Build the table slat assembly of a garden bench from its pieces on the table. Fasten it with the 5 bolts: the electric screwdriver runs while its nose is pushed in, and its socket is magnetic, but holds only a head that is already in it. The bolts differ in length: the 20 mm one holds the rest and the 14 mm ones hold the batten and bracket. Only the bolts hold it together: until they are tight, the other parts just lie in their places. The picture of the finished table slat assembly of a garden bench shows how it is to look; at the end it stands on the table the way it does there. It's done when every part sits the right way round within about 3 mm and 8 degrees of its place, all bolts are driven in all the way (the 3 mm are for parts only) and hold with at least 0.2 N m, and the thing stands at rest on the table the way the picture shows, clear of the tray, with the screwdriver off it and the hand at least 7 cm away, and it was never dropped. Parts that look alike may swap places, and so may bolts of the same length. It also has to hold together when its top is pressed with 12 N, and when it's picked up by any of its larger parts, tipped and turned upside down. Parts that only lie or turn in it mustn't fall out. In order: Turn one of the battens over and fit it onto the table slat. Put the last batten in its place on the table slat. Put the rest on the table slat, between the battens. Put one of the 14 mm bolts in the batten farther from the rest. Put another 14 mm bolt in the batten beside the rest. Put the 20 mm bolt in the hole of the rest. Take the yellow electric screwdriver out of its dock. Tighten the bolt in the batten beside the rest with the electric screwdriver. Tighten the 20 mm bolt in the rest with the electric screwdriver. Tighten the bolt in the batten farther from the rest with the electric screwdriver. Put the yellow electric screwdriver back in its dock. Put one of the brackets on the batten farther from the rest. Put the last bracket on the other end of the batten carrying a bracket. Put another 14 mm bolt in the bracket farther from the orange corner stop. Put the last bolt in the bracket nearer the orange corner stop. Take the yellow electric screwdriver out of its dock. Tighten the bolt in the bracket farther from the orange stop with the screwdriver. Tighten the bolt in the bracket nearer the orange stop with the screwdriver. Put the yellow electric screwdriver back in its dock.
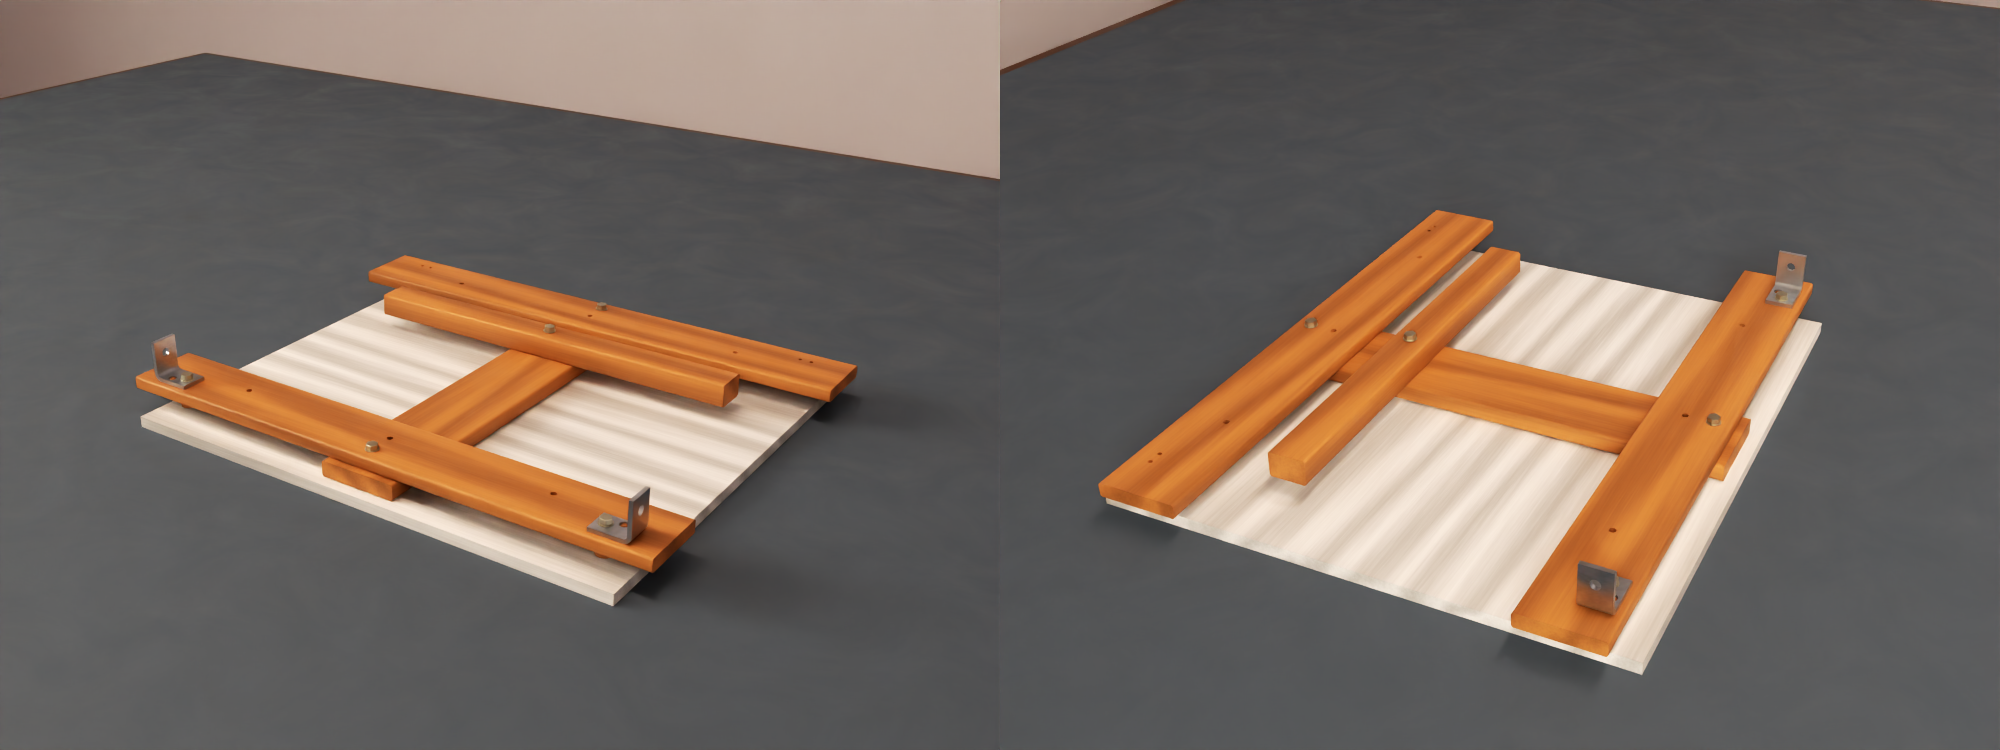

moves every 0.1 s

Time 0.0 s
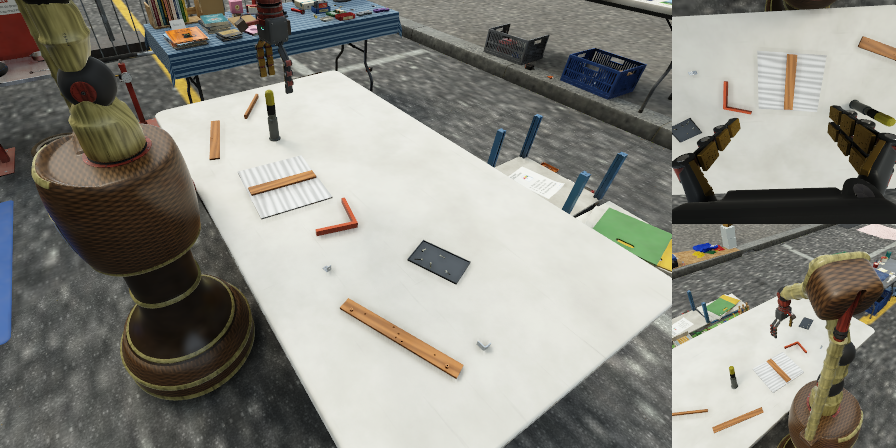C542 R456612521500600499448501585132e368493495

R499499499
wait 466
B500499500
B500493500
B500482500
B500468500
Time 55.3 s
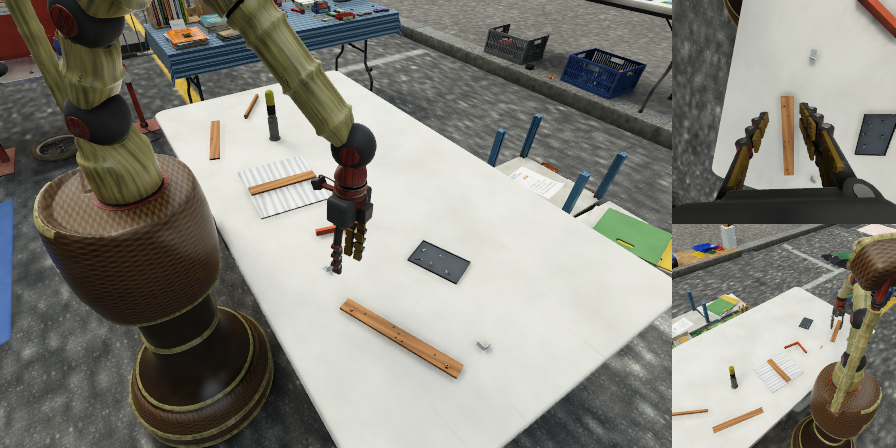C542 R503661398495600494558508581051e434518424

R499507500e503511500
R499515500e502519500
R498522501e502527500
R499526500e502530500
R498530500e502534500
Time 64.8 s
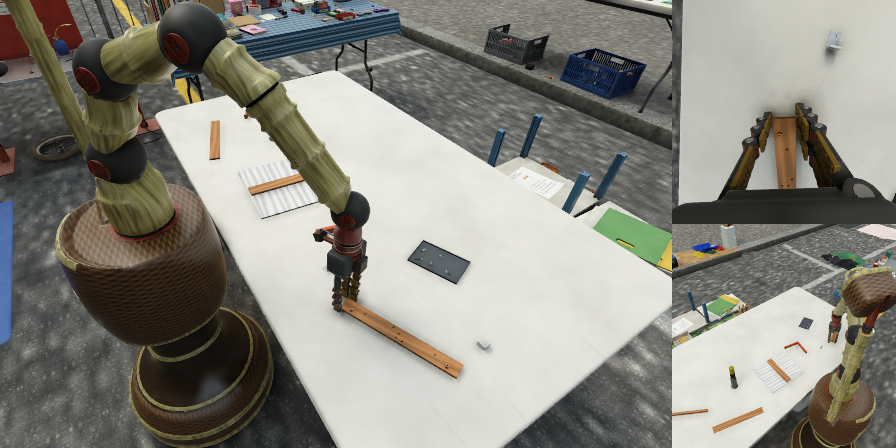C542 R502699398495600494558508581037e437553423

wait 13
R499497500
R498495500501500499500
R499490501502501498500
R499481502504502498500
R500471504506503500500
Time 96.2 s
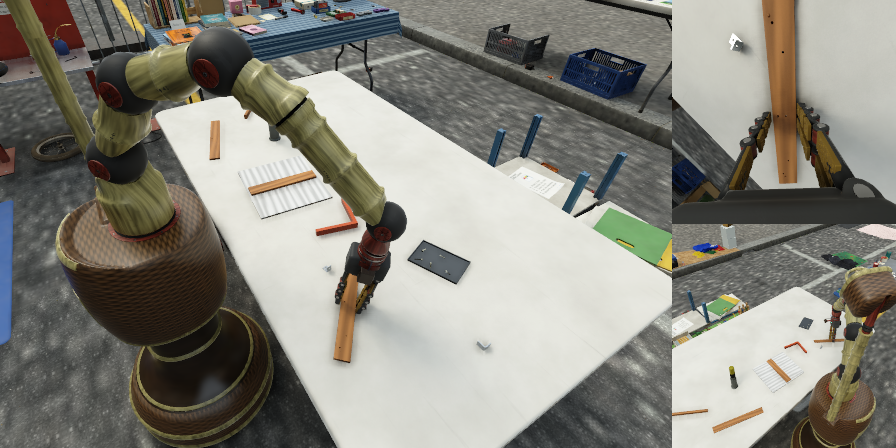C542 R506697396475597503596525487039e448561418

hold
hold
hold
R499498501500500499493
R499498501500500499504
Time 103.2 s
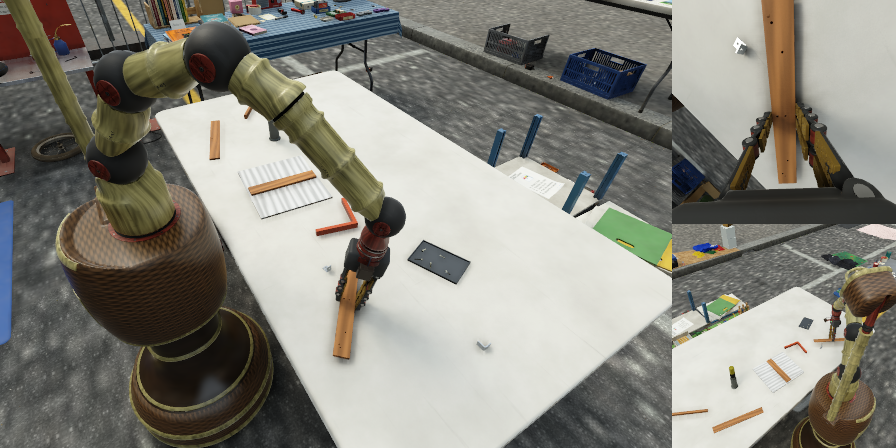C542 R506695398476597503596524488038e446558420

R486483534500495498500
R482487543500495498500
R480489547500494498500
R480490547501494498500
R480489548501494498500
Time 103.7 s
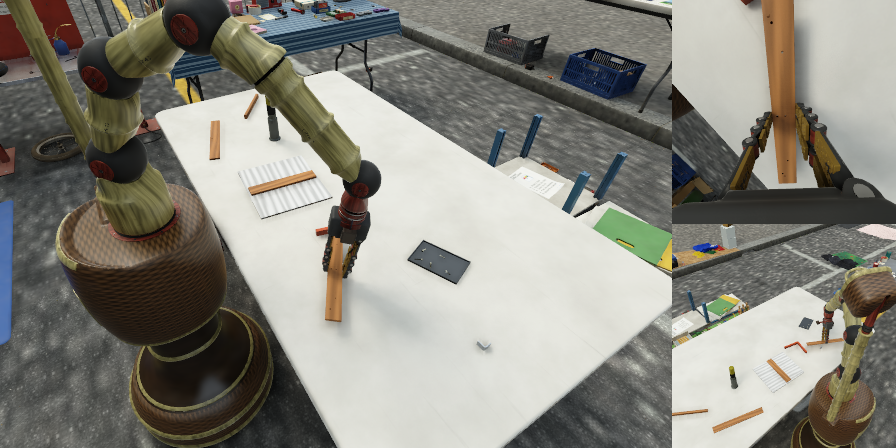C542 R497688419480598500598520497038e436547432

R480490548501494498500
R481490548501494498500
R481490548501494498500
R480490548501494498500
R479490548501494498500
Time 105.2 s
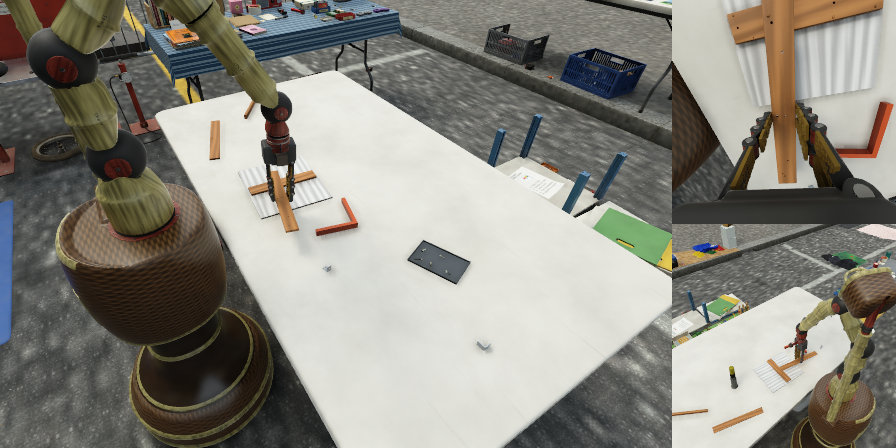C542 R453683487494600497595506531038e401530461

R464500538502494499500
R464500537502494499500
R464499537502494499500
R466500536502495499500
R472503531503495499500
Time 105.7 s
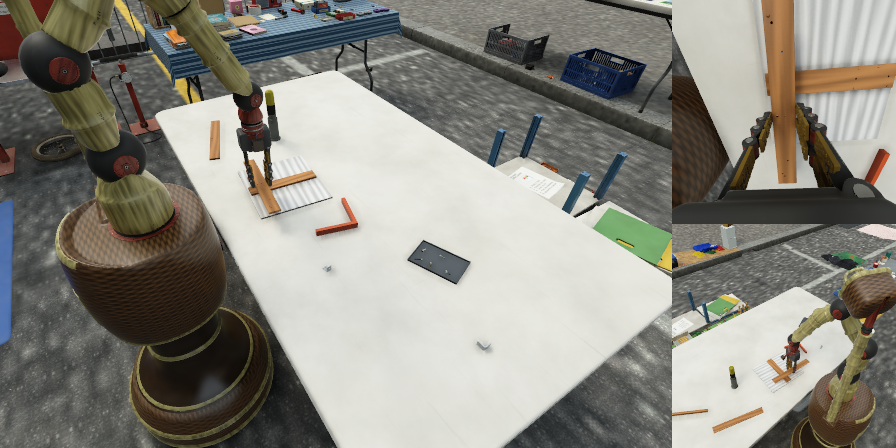C542 R434684507498600498591502541038e392529467

R479508523
R488513513502498500500
R495514505
R499511501
R500505500
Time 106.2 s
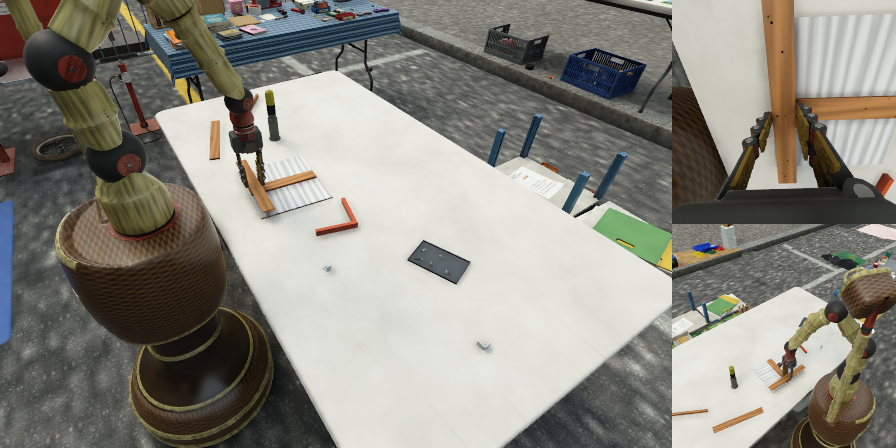C542 R428690513499600500590501544038e393532473

R500501499
hold
hold
hold
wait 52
R500500499
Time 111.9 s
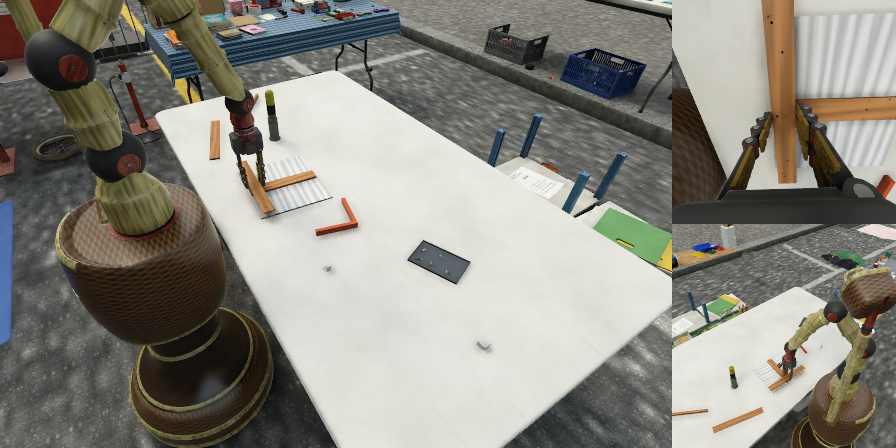C542 R428691513499600500590501544038e393532474

R501502499500501500500
R501503499500502500500
R501504499
R501503499500501500500
R501502499
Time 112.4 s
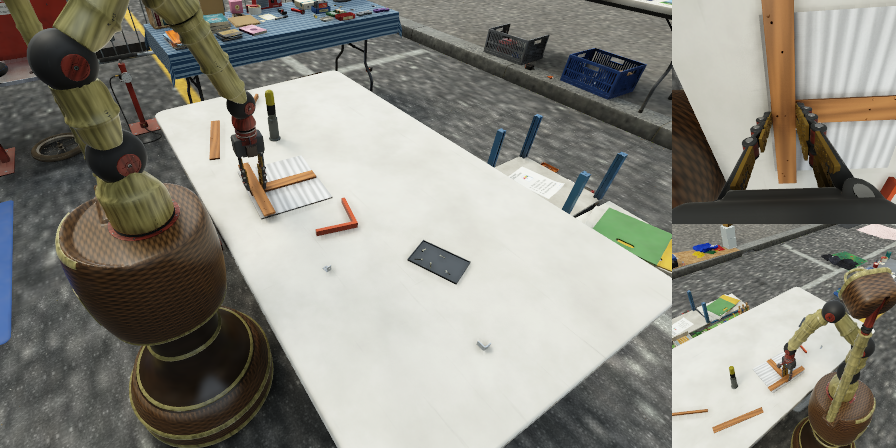C542 R429694514499600500591501542038e395534475

R500501499
R500502498
R500502499
R499502498
R500498499
hold
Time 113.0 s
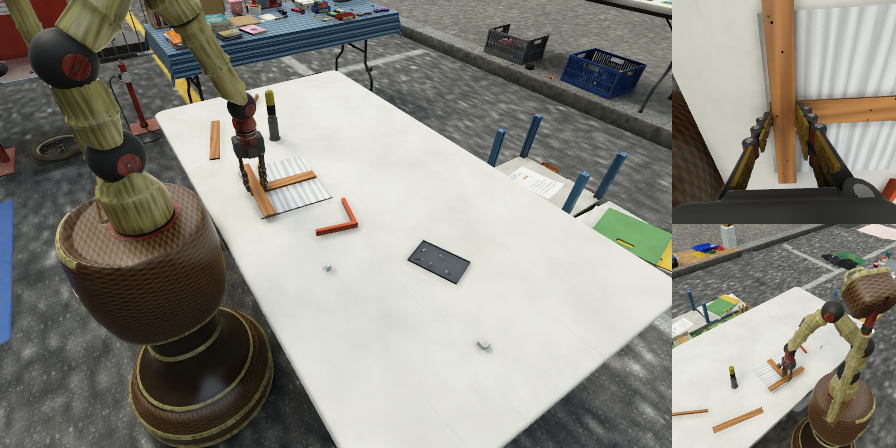C542 R429695514499600500591501542038e396534476

hold
hold
hold
hold
hold
hold
hold
hold
hold
R499499498
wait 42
R499499499500500500514
R499499498500500500506
hold
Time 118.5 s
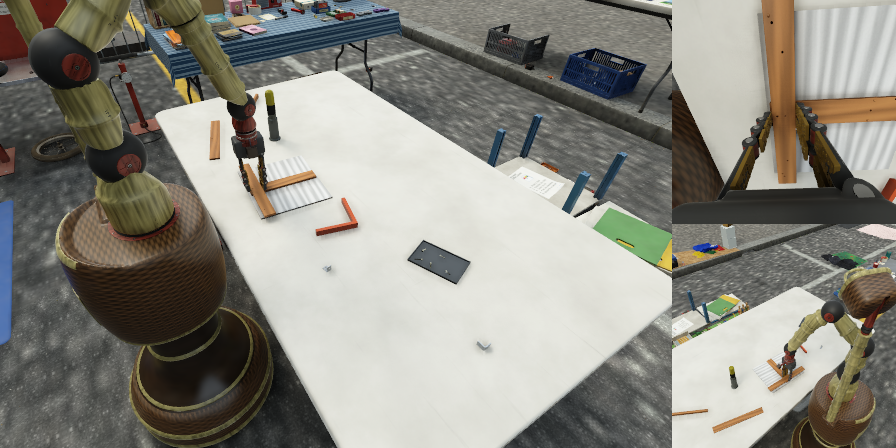C542 R429695514499600500591501542038e396534476

hold
hold
hold
R500498500
hold
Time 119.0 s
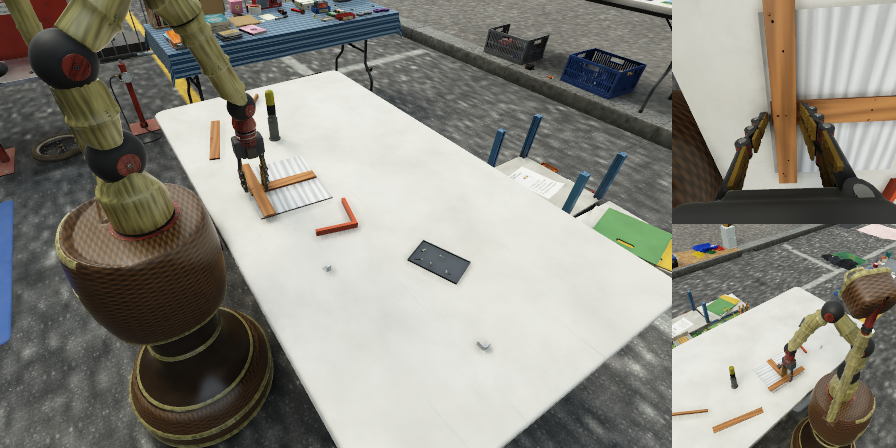C542 R429695513499600500591501542050e396534476

hold
hold
R500498499
R500495499
R500491499
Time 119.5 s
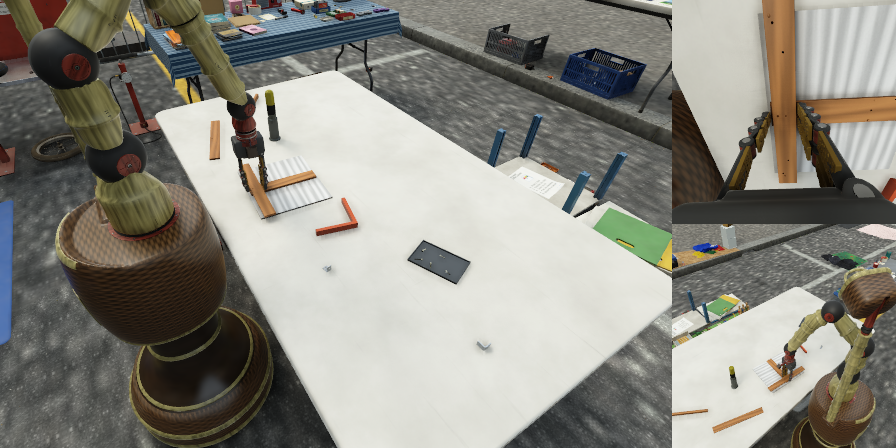C542 R429694514499600500591501542044e395534476

R500485499
R499481498
R499482498
R499488499
R500494499
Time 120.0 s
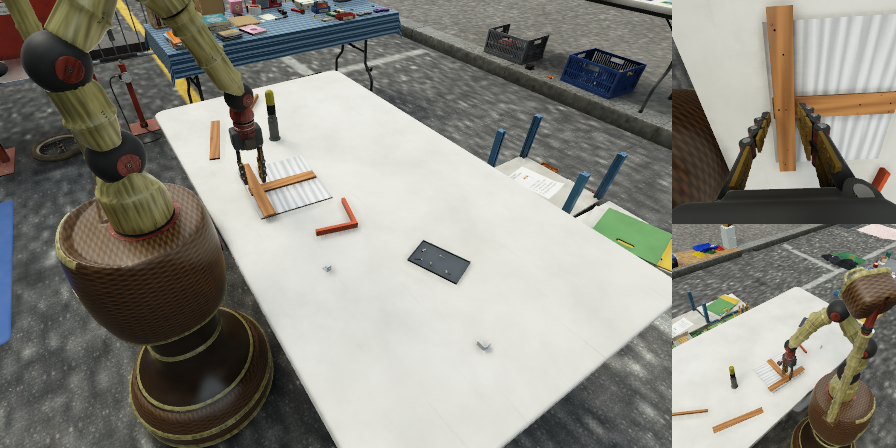C542 R429687513499600500591501542044e391530471

hold
hold
hold
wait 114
R500498499500500500509
R498499502500498500500
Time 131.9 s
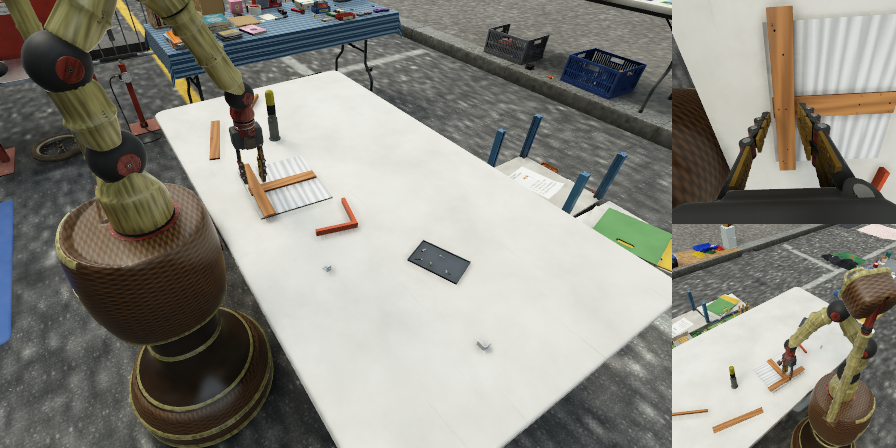C542 R429686513499600500590501543044e391530471

R495499507500494500500
R490499515500485500500
R484498524500477500500
R480499530500471500500
R478499532501468500500
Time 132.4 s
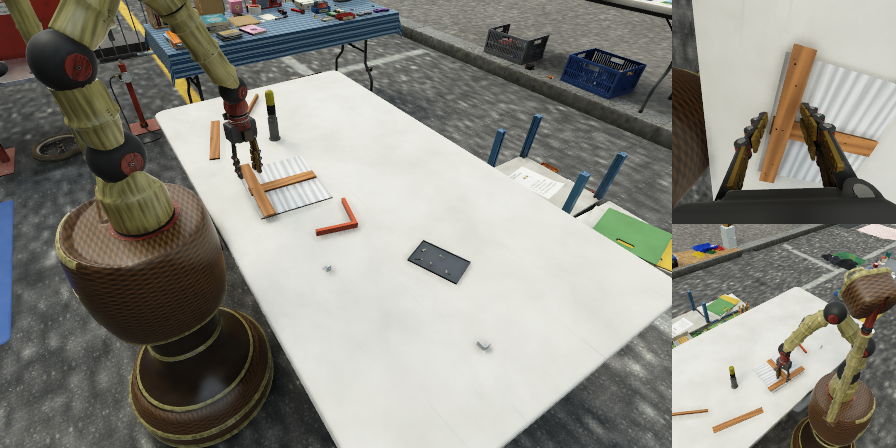C542 R422687525500600499569501572053e390531476

R478499533501467501500
R478498533501467501500
R478498534501467501500
R478499534501467501500
R478499534501467501500
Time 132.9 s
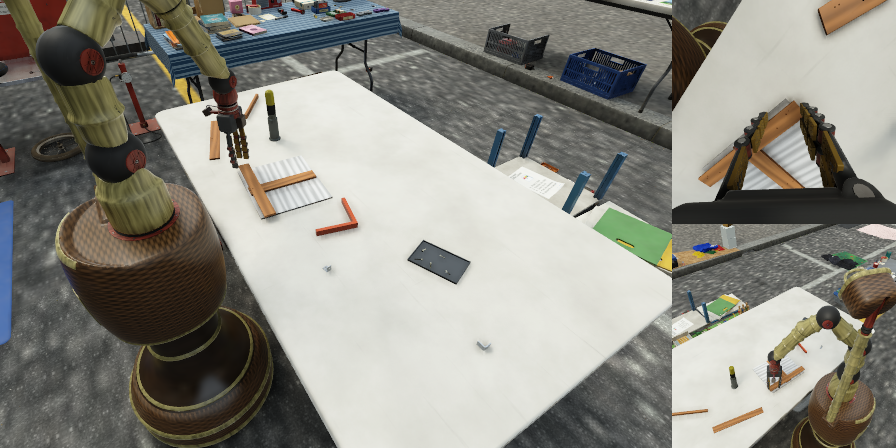C542 R410687543500600498516502599053e386534486

R478498534501468500500
R478498534501468500500
R478498534501467501500
R478498534501467501500
R478498534501467501500
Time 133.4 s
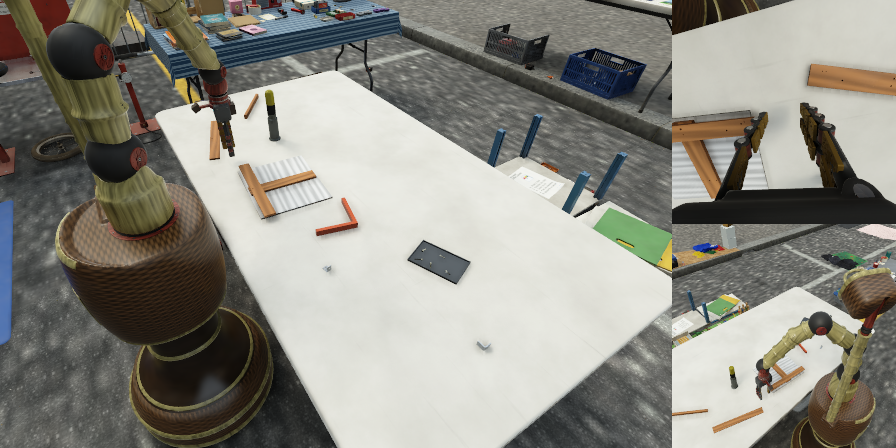C542 R398687562501600499458501591053e382537496

R477499533501467501500
R478499534501467501500
R478498534501468500500
R478499533501468500500
R478499533501468501500
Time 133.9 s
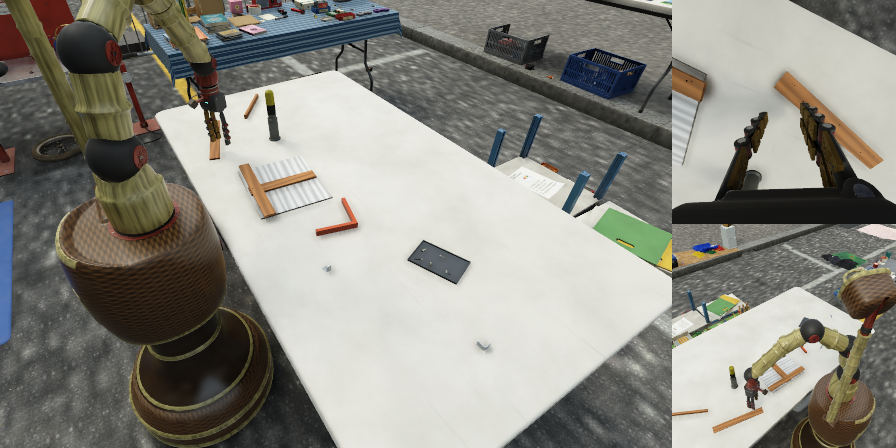C542 R386687580501600499414501551053e377542507

R478499534500467501500
R478498535501467500500
R478498534501468500500
R479499532501469501500
R481503529501471501500
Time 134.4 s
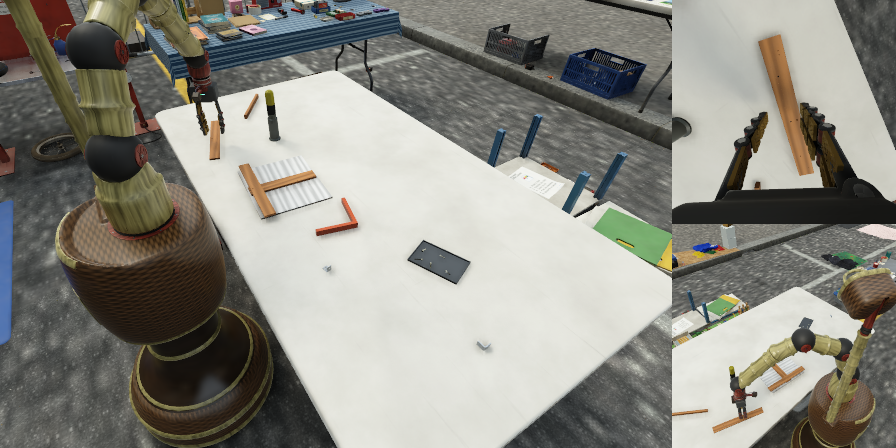C542 R375688598501600499400501495053e372549517

R486507522501478500500
R491512513501487500500
R496512505501494500500
R498508501
R499503499
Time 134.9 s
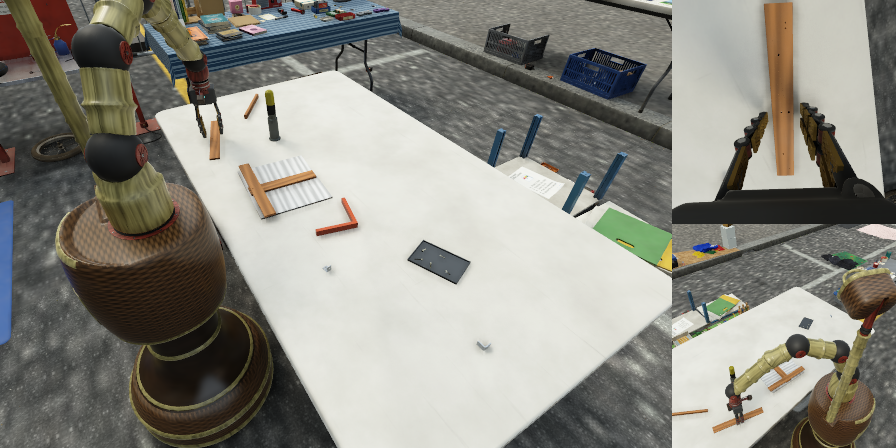C542 R371693604501600500403501478053e369555524

hold
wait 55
R500498499500500500494
R500499499
R500500499
R500502498500500500504
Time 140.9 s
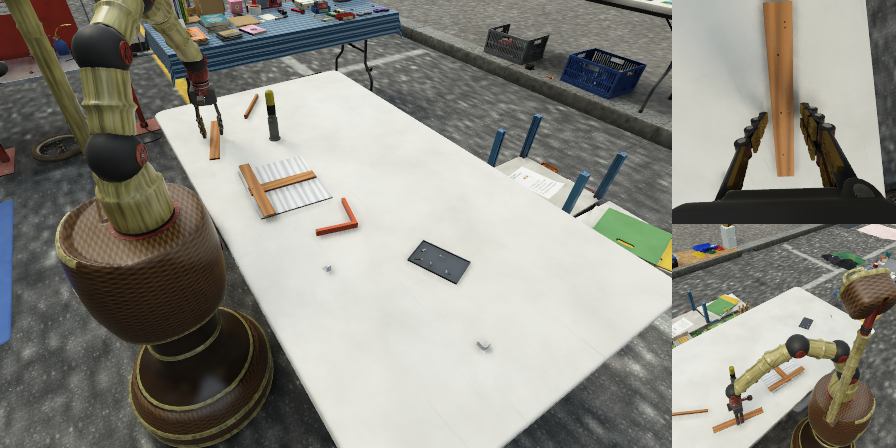C542 R371694603501600500402501478053e370556524

R500503498
R500504499
R500503499500501500514
R501503499
R501503499501500500495
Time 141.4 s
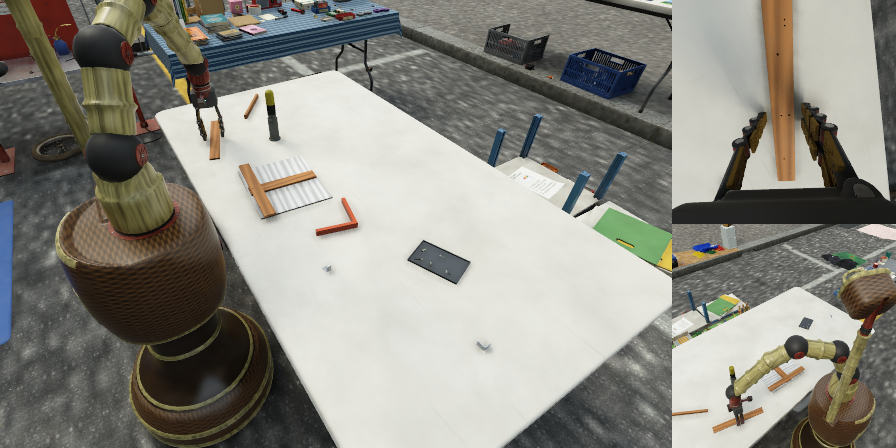C542 R372697603501600499402501479061e370557525

R501503498501500500500
R500502498
R500502499
R500502499
R500502499
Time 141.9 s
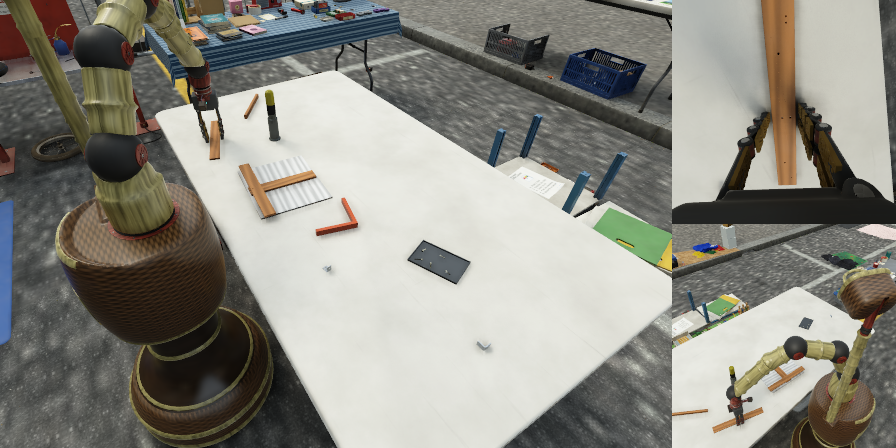C542 R372699603501600500402501479047e370559526

R500498499
hold
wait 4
R499498499
hold
R499497499500500500485
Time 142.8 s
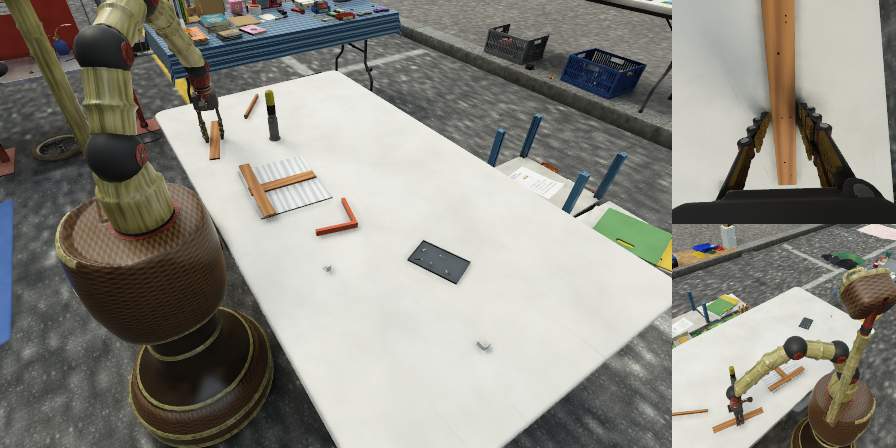C542 R372699603501600500402501479047e370559526

hold
hold
hold
hold
hold
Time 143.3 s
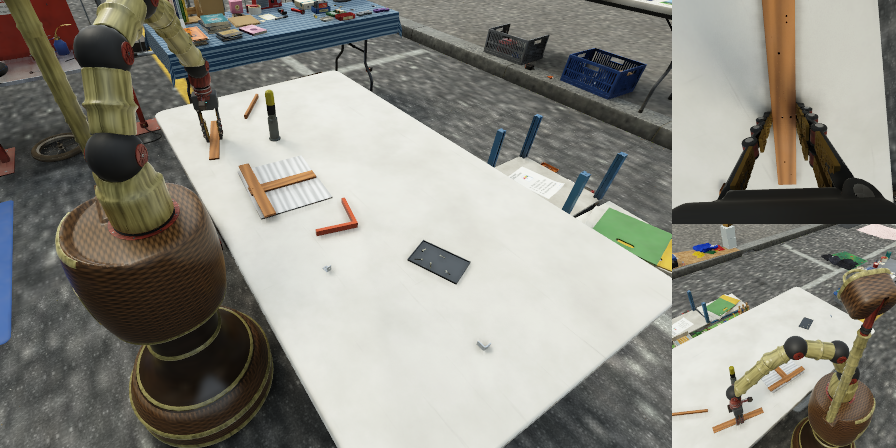C542 R372699603501600500402501479038e370558526

hold
hold
R500498498500500500493
R500498498500500500504
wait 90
R500496499
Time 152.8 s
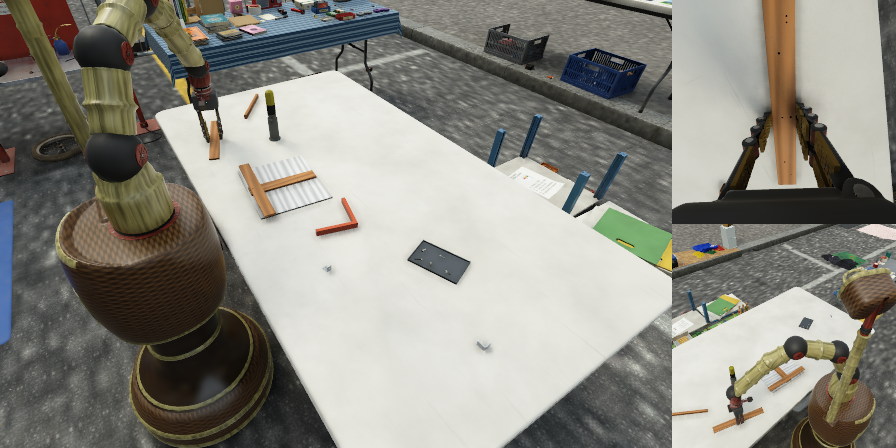C542 R372699603501600500402501479038e370558526

R500492499
R501486494500504500500
R504481485500510500500
R508478473500518500500
R513478463500525500500
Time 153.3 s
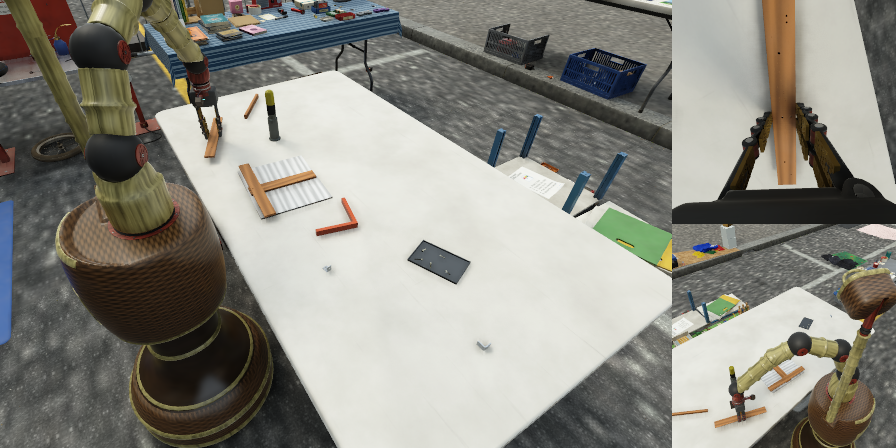C542 R374692598501600500400501493038e371552520

R515480457500530500500
R515482454499532500500
R517483456499532500500
R522486460499532500500
R530490465499533500500
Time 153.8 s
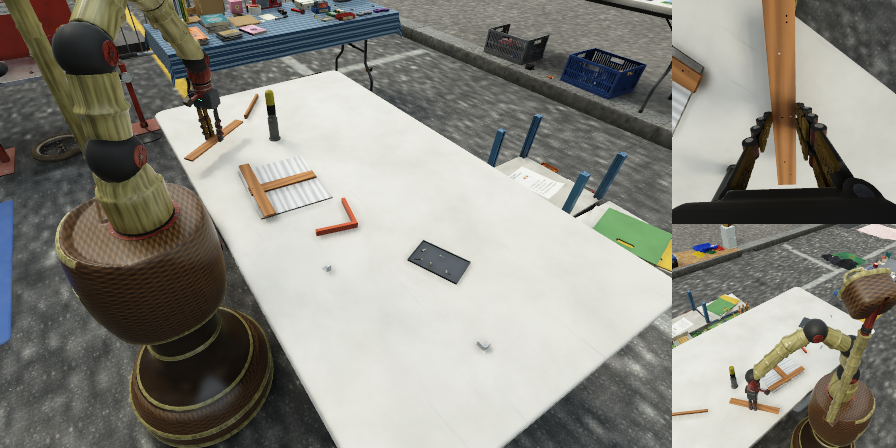C542 R383684576500600501412500548038e375539503

R538495471499533500500
R544498476499533500500
R547500478499533499500
R547500478499533499500
R547500478499532499500
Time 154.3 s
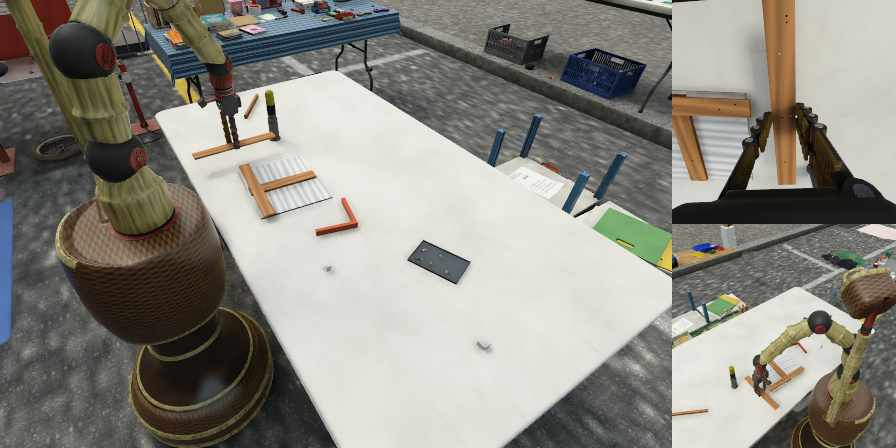C542 R406683563499600500455500589038e384537496

R547499478499532499500
R547499479500533499500
R548500479500533499500
R548501478499533499500
R548500478499533499500
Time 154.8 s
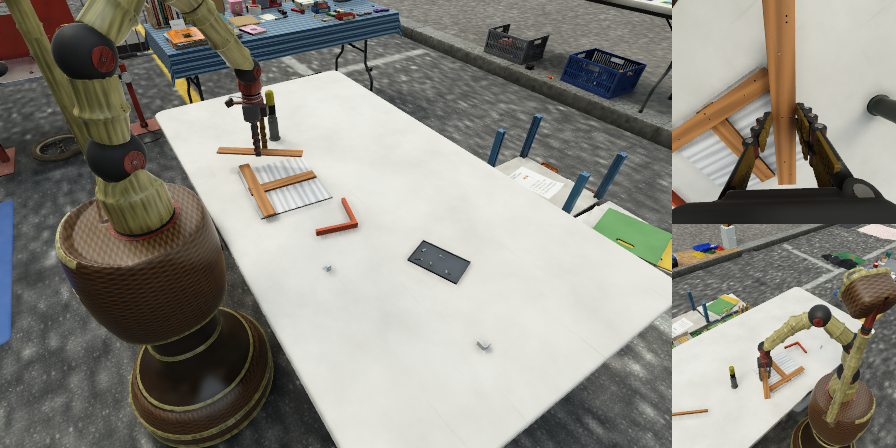C542 R431684552499600499513501599038e396537492

R548499478500533499500
R548499478500532499500
R548500478499532499500
R548500479499533499500
R548500479499533499500
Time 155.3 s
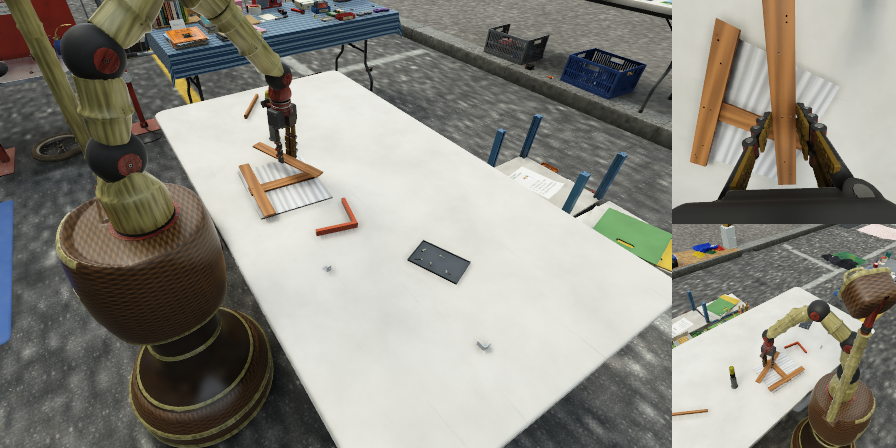C542 R456684542498600500567502574038e408540488

R545502481500530498500
R537505483500525498500
R525509488500517499500
R513513494500509499500
R505513498
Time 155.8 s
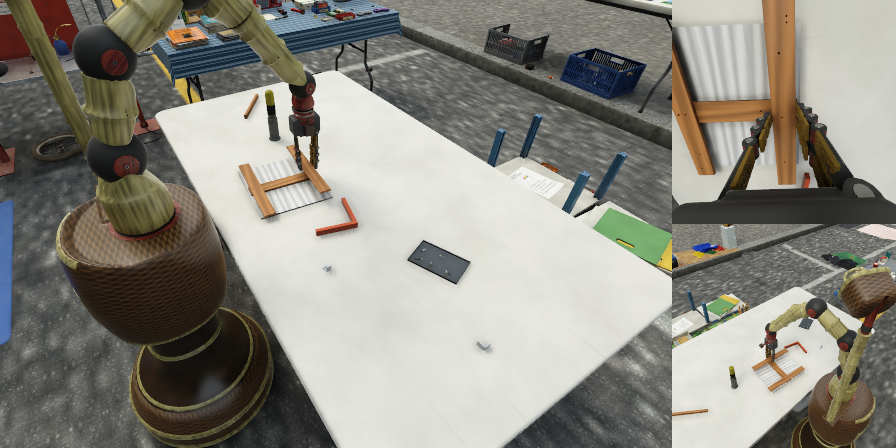C542 R472689535499600500590501543038e417544487

R500509499
R500503499
R500500499500500500500
hold
hold
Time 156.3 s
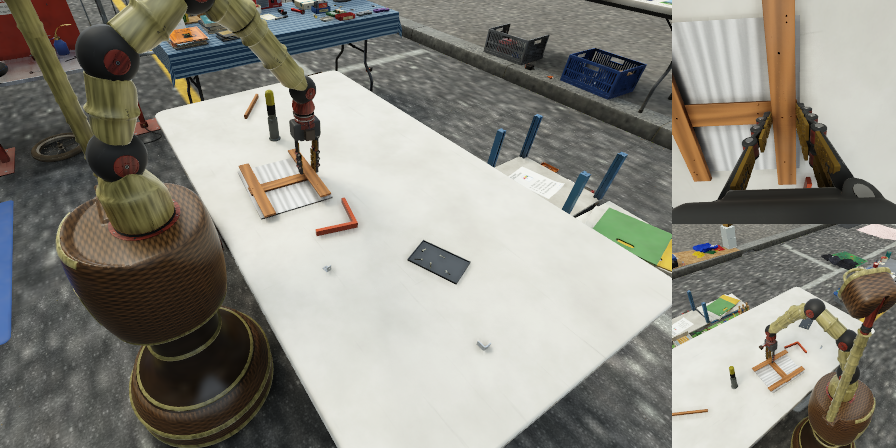C542 R472692535499600500590501543038e418546488

hold
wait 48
R499500499
R499502499
R499503499
R500503498
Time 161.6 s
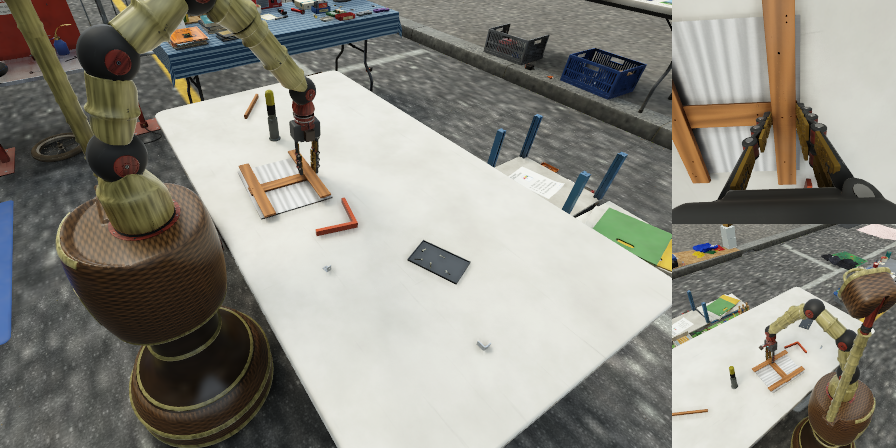C542 R472693535499600500590501543038e419546489

R499503498
R499502498
R499501499
R500501499
R500501499
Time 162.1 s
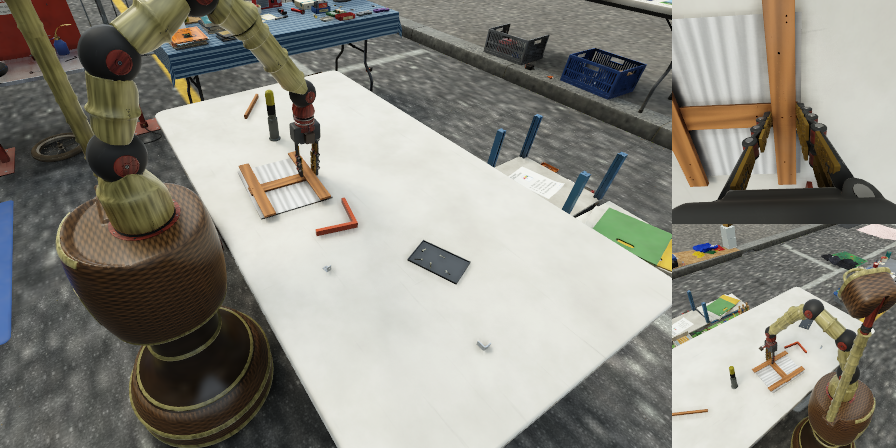C542 R472695535499600500590501543038e419547489

R499502499
R499502499
R500498499
R499498499
hold
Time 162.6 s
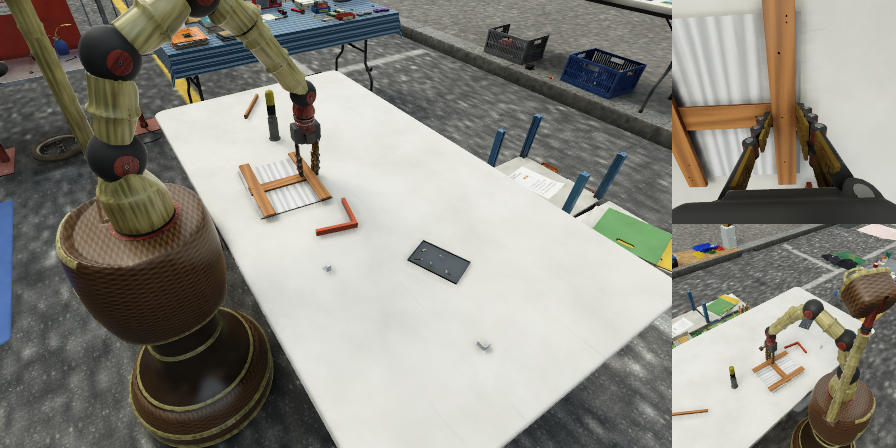C542 R472695535499600500590501543038e420548489

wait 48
R499499499500500500514
R499499499500500500506
hold
hold
hold
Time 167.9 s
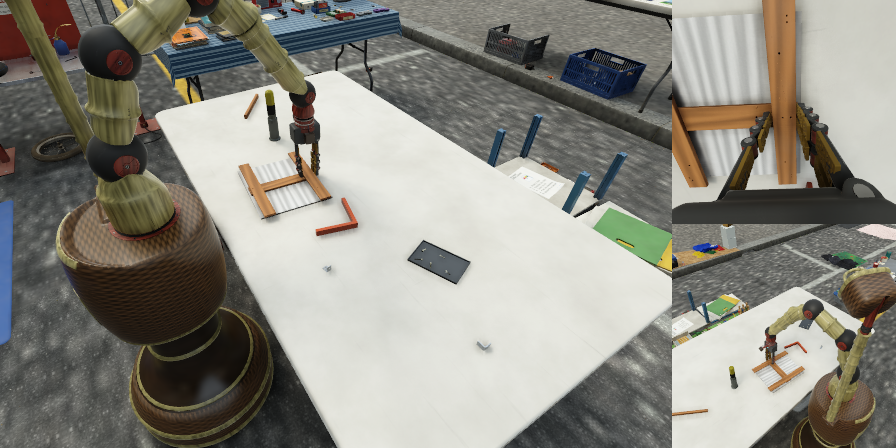C542 R472695535499600500590501543044e419548490

R500498499
R500496499
R500492499
R500487499
R500481498
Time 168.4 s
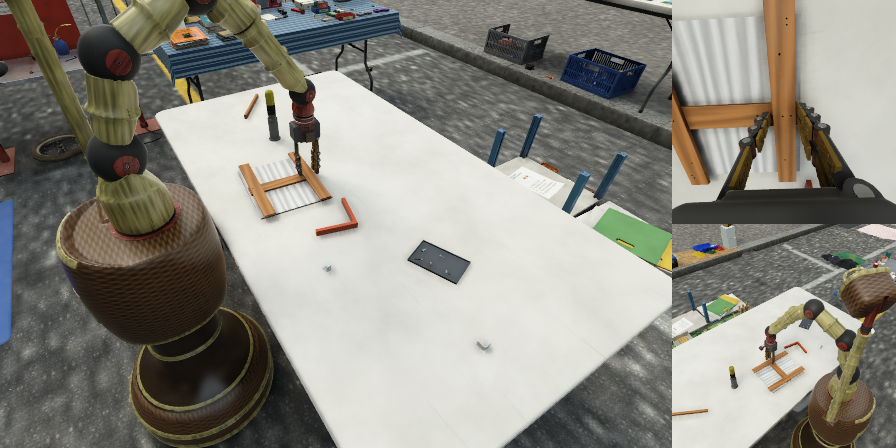C542 R472693535499600500590501543044e419546489

R500480499
R500485499
R499493499
R500497499
hold
